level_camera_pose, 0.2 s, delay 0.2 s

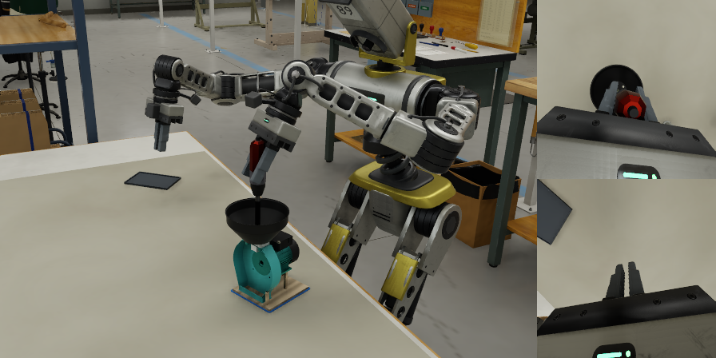R -286 532 1525, -15 98 -14, 67 0 -74, 9. L -28 443 1108, -43 87 -22, -45 0 89, 30. Base. Camera 724, 0 38 93, 100 -1 0
R428633631485598486567500426009 L493611527457587478455500589030 B500500500

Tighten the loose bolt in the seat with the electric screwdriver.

L497610522457588477454500589000
